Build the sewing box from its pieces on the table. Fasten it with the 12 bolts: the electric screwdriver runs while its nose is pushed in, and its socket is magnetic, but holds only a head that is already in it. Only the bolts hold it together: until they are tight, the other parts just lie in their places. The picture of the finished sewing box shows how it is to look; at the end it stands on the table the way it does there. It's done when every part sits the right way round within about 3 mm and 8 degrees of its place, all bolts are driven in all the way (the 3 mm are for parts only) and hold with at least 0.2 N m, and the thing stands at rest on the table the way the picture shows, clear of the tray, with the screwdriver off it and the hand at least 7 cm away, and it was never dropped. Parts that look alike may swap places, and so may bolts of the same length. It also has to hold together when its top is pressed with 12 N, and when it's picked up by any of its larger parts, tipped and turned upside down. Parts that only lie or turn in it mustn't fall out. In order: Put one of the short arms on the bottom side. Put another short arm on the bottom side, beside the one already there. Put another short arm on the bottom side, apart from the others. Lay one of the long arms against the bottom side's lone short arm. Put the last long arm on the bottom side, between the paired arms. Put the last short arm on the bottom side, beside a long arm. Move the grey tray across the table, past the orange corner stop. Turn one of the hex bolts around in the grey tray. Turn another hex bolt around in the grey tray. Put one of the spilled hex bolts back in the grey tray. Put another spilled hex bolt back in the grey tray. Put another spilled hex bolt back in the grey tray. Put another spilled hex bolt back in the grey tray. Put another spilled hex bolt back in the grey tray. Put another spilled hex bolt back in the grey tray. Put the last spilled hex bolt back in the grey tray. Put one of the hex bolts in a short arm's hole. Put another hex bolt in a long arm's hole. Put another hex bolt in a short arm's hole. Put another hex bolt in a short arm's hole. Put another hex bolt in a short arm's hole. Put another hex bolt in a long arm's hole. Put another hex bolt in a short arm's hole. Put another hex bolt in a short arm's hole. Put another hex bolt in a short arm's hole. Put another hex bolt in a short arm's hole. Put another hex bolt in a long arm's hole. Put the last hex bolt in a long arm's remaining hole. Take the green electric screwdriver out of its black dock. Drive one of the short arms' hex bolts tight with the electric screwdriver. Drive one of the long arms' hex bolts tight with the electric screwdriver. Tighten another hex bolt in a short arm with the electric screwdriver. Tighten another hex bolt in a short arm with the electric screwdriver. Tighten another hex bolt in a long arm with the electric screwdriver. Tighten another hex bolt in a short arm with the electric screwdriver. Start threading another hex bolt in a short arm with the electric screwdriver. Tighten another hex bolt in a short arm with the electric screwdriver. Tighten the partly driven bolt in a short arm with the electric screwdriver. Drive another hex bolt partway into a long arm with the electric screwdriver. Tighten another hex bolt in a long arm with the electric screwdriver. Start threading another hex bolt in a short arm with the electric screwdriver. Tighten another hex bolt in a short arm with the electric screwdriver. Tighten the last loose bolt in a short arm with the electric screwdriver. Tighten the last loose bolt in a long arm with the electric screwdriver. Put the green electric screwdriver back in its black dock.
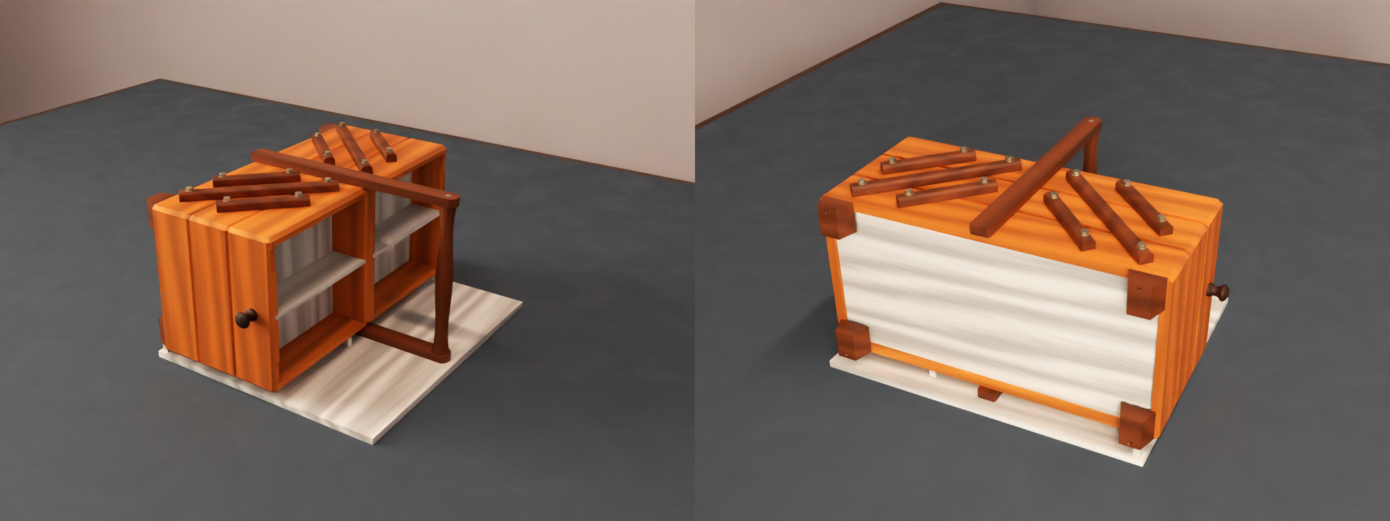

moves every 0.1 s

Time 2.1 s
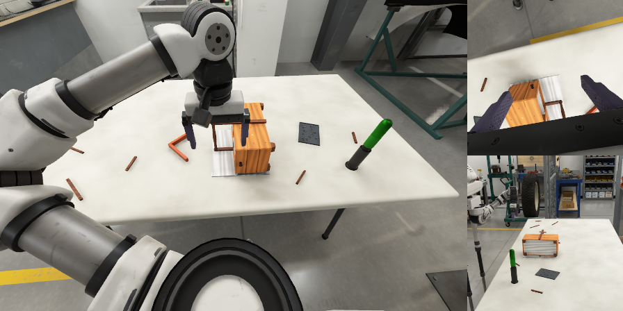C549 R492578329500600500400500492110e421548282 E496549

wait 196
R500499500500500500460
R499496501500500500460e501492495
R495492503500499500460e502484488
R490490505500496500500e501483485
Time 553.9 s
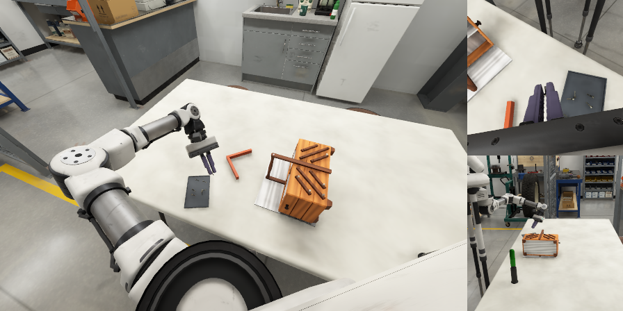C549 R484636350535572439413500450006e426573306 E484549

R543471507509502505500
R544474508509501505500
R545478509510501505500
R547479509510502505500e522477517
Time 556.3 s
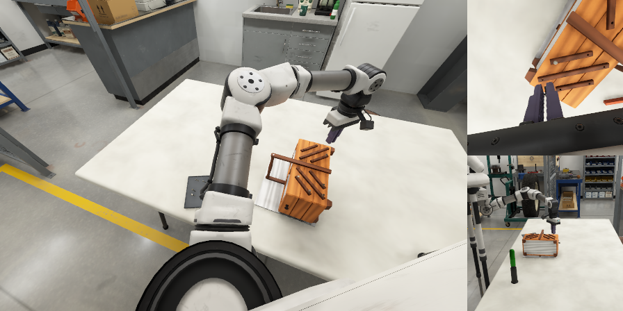C549 R591616370499600500408499460006e508550336 E484549

R503505501
R501503500
hold
hold
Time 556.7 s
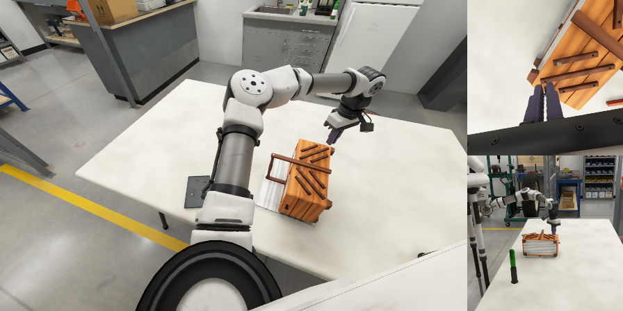C549 R592617370500600500408500460006e509551336 E484549

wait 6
R500501500
R500505500
R500508500
R501509500
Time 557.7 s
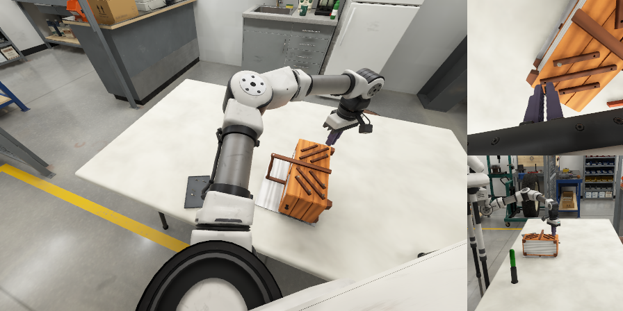C549 R592619370500600500408500461006e508551336 E484549

R501508500
R500507500
R500505500
R500503500
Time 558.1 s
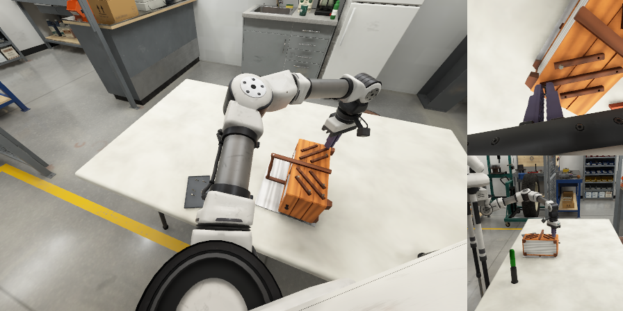C549 R592622370500600500408500460006e509553337 E484549

R501502500503500501500
R500501500509500504500
R500501500514501506500
R500501500516500507500
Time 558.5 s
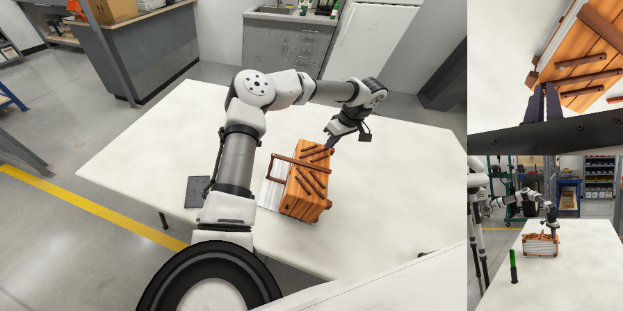C549 R592622370495599511408500461006e510550336 E484549

R500500499517500507500e508491496
R500501499517500507500e508499498
R501501499516500507500e508504500
R501501498516500507500
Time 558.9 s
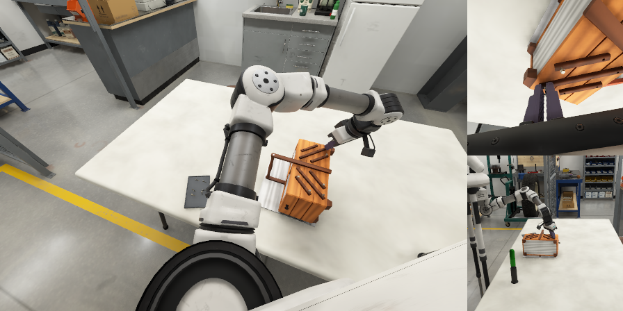C549 R592623370485593534408500461006e514548335 E484549

R501500497513500505500e511499497
R500500498507500503500
hold
hold
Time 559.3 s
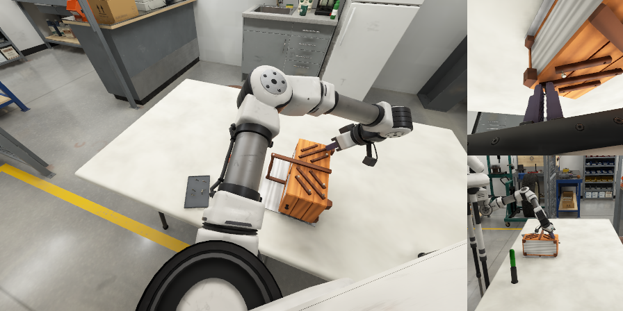C549 R592622369481587545408500461006e517548334 E484549

hold
hold
R500501500
R500502500
R500503499
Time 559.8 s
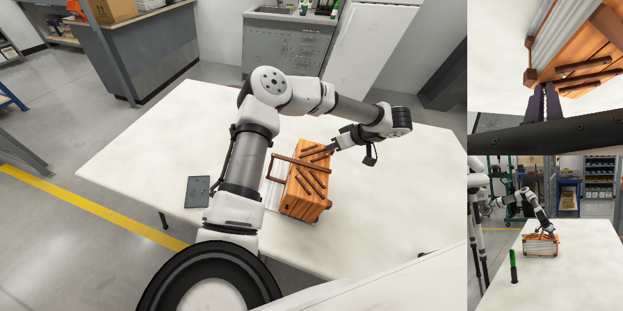C549 R592623369481587544408500461006e517548334 E484549

R500504499
R500504500
R501503501
R500502501
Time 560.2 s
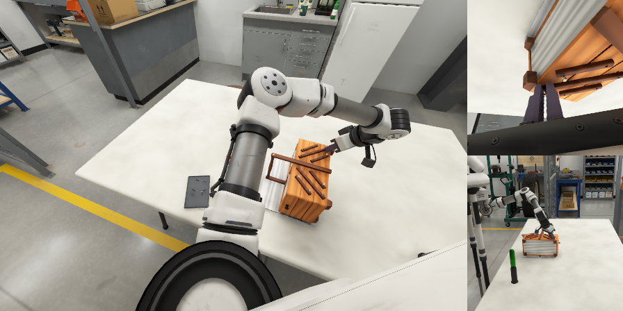C549 R592624369481587544408500461006e517549334 E484549

R499502501
R498502500
R498502499
R499502499
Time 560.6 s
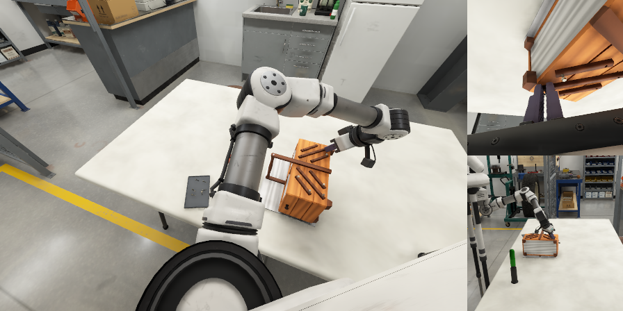C549 R592624369481587545408500461006e517548334 E484549

R500502499
R501502500
R502502501
R502502502
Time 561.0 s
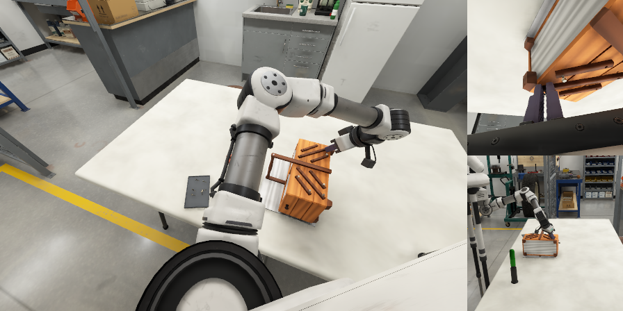C549 R592624369480587545408500461006e517549334 E484549

R500501502
hold
R499501501
hold
hold
R500501500
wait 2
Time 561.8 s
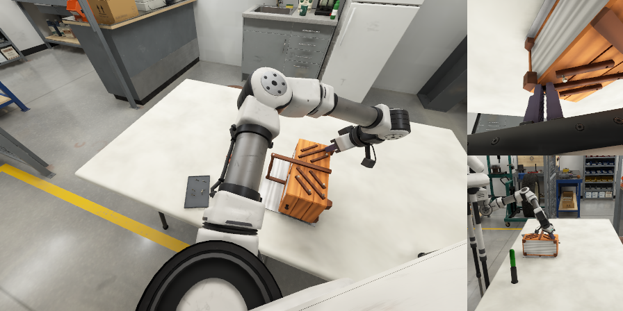C549 R592624369481587545408500461006e517549334 E484549

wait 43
R500501500500500500505
hold
hold
hold
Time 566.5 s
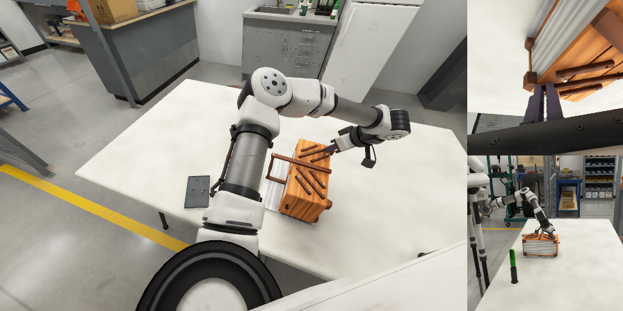C549 R592624369481587545408500461010e517549334 E484549

hold
hold
R500499501
R500497501
